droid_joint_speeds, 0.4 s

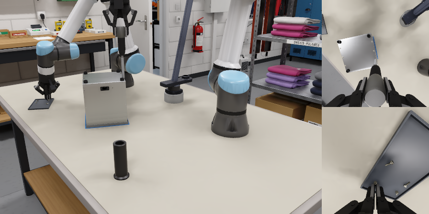R joints -4 16 127 142 110 87, 514 -402 790, -4 -34 -94, 100 -2 -3, 2. L joints 34 -9 93 84 91 88, 339 71 1146, 1 1 -100, -80 59 -1, 34. Camera 964 1124 1275, -58 -74 -35, -79 62 0

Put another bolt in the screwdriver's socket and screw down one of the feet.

[0.00, 0.00, 0.00, 0.00, 0.00, 0.00, 1.00, 0.00, 0.00, 0.01, 0.01, 0.00, 0.00, 0.72]
